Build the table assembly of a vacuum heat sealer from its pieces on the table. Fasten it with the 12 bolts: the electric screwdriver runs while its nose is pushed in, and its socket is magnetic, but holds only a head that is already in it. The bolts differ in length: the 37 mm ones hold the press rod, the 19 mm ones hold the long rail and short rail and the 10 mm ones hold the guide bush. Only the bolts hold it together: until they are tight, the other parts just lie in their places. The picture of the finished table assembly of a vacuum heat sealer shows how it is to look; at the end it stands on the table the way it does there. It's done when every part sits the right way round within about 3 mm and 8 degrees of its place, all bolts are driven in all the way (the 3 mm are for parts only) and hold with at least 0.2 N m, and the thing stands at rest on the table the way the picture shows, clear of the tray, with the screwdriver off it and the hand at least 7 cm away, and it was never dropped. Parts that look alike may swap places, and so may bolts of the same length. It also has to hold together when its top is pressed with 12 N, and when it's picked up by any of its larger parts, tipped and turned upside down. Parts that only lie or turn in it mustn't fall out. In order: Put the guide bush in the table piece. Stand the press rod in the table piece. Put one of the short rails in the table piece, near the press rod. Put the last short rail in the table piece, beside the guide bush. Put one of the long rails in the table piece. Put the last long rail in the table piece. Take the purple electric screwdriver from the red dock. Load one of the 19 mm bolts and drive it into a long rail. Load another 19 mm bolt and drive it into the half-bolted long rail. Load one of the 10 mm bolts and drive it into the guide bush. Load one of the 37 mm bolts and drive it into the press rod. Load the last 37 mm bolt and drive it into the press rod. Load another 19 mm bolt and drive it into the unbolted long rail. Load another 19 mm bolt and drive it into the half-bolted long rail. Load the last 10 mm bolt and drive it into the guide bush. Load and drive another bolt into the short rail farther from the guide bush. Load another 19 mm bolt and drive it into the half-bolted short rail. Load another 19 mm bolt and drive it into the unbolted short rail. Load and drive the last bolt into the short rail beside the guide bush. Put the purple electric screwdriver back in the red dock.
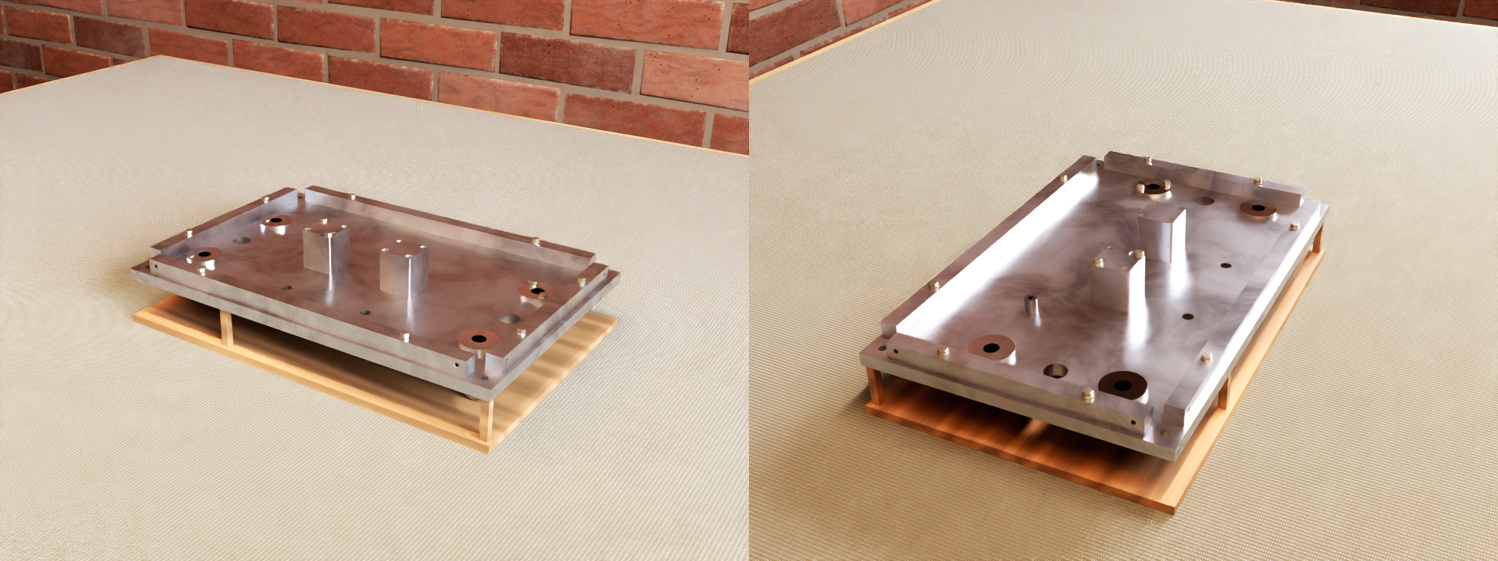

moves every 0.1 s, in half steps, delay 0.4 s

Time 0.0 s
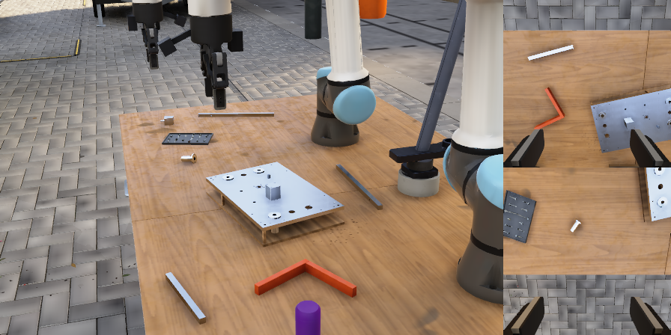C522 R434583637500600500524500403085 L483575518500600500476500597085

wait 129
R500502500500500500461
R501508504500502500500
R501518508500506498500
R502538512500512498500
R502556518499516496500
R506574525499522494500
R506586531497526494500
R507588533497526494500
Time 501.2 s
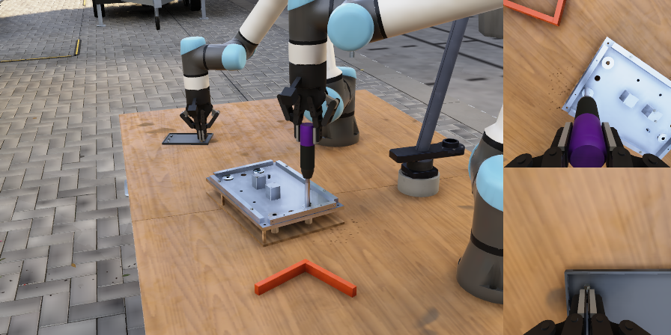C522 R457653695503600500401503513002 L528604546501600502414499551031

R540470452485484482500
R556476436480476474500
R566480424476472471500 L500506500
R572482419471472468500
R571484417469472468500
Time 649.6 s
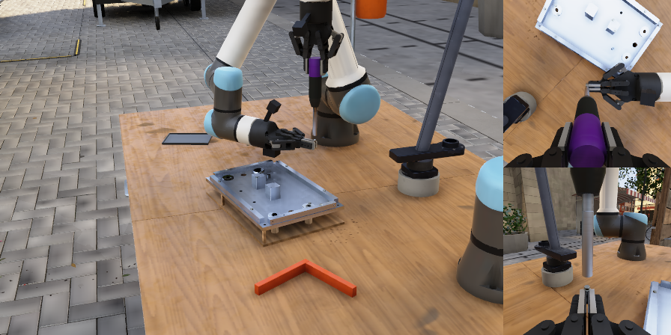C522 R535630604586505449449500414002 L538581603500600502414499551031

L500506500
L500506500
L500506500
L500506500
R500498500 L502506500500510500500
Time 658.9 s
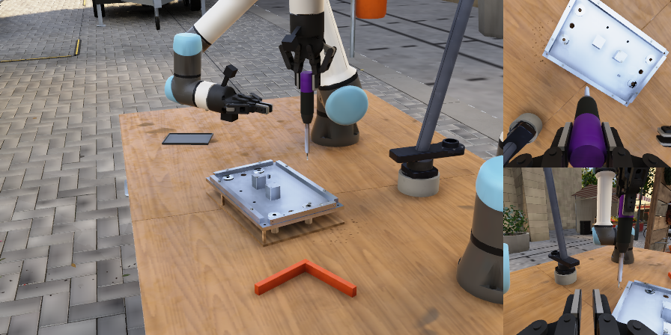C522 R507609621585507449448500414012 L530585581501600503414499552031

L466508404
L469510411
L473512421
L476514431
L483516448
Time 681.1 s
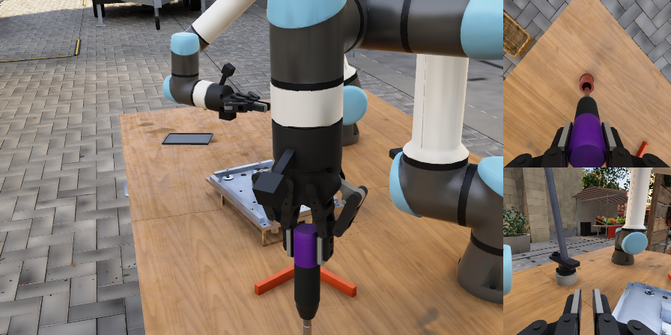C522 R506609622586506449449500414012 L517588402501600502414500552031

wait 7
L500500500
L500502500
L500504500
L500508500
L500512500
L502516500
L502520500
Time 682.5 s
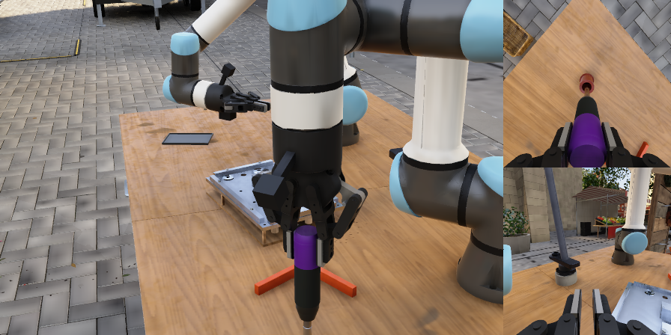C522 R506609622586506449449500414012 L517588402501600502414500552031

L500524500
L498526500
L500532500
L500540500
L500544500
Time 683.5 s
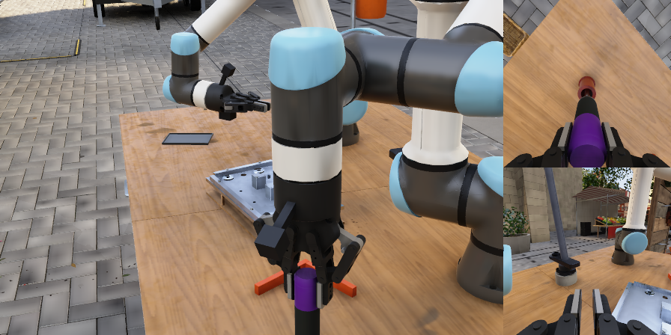C522 R506609622586506449449500414012 L517604402501600502414500552031

L500504500
hold
hold
hold
hold
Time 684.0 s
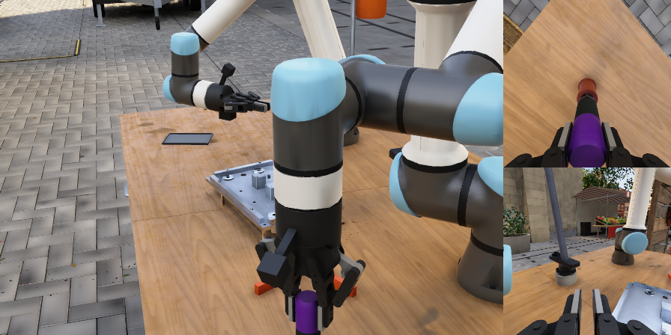C522 R506609622586506449449500414012 L517611402501600502414500552031

hold
L500502500
L500506500
L500506500
L500504500
L500504500
L500506500
L500506500
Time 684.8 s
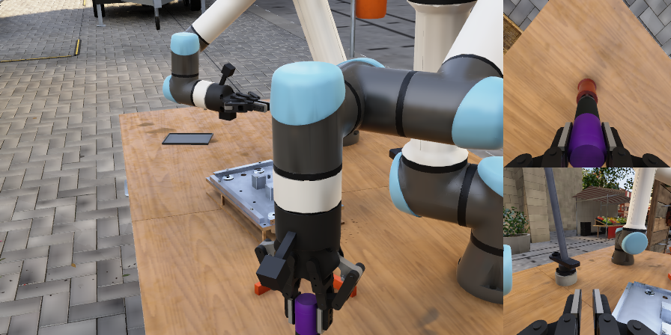C522 R506609622586506449449500414012 L517612402501600502414500552031

L500504500
L500504500
L500506500
L500506500
L500506500
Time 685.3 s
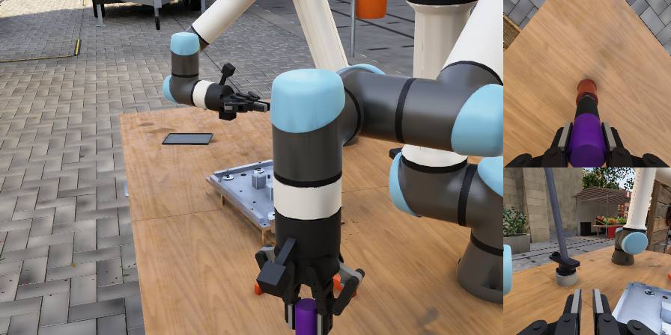C522 R506609622586506449449500414012 L517613402501600502414500552031

L500498500
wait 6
L500500500500500500519
hold
hold
hold
L500500500
L500492500
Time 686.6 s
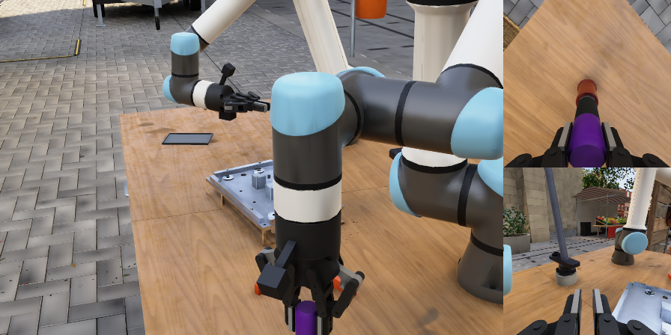C522 R506609622586506449449500414012 L517614402501600502414500552032

L500482500
L500464498
L500450498
L500442500
L500446500
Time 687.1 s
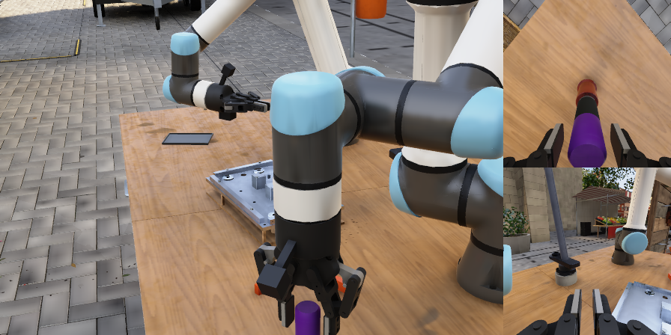C522 R506609622586506449449500414012 L517614402501600502414500552050

L500458500
L500472500
L500486500
hold
hold
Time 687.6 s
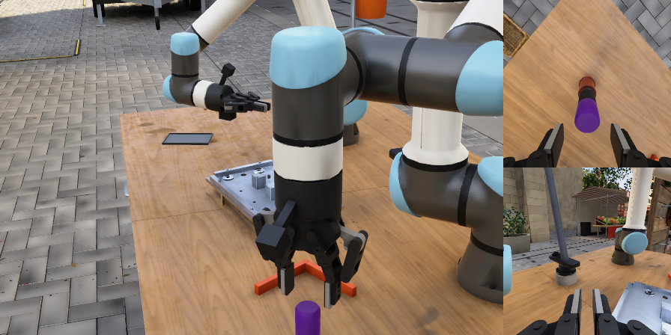C522 R506609622586506449449500414012 L517601402501600501414500552050

hold
hold
hold
hold
hold
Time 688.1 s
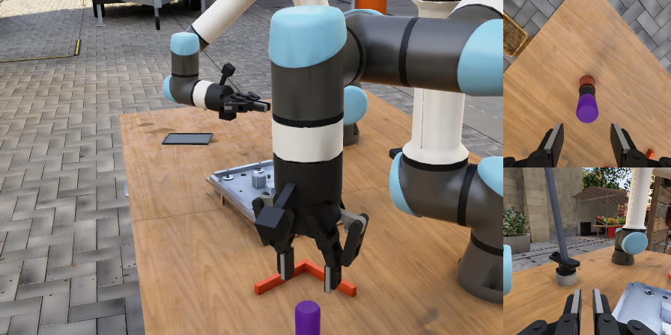C522 R506609622586506449449500414012 L517597402501600502414500552050

hold
hold
hold
hold
hold
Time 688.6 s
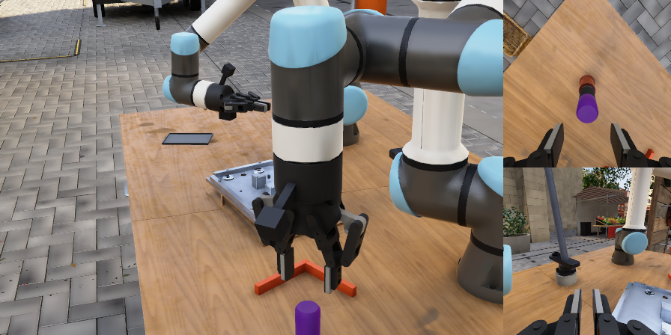C522 R506609622586506449449500414012 L517597402501600502414500552050

done
